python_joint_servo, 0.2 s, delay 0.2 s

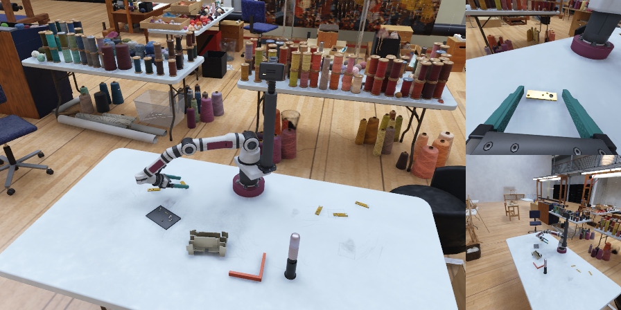R joints 17 83 46 -74 139 -72, 306 -178 28, -86 -9 -50, -10 99 0, 80. Camera 774 1251 1174, -40 -73 -55, -88 48 0
arm.servo_j([0.296, 1.443, 0.796, -1.293, 2.433, -1.258])
arm.gripper.move(0.080)

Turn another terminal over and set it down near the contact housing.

arm.servo_j([0.298, 1.488, 0.743, -1.304, 2.443, -1.272])
